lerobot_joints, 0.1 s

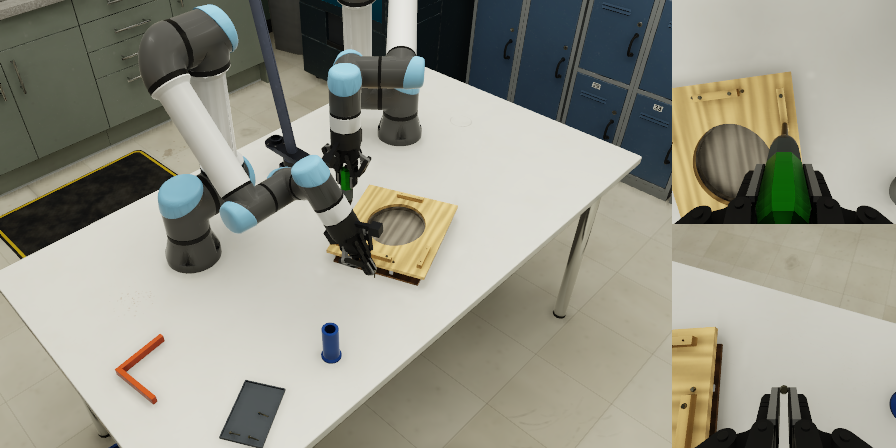R joints 2 1 134 162 79 -14, 531 -221 145, 43 21 -88, 34 -94 -6, 6. L joints 49 12 95 107 90 -26, 329 -91 228, 1 -1 -100, -97 -25 -1, 30. Camera 1286 -1002 1202, -56 51 -65, 69 72 -3
{"right_j1.pos": 2.1, "right_j2.pos": 0.9, "right_j3.pos": 134.4, "right_j4.pos": 162.0, "right_j5.pos": 78.6, "right_j6.pos": -14.1, "right_grip.pos": 7, "left_j1.pos": 48.8, "left_j2.pos": 11.5, "left_j3.pos": 95.0, "left_j4.pos": 106.8, "left_j5.pos": 90.1, "left_j6.pos": -26.5, "left_grip.pos": 35}

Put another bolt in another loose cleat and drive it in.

{"right_j1.pos": 4.1, "right_j2.pos": 1.9, "right_j3.pos": 134.2, "right_j4.pos": 164.0, "right_j5.pos": 80.2, "right_j6.pos": -15.5, "right_grip.pos": 6, "left_j1.pos": 48.7, "left_j2.pos": 11.5, "left_j3.pos": 95.5, "left_j4.pos": 107.6, "left_j5.pos": 90.0, "left_j6.pos": -26.5, "left_grip.pos": 22}
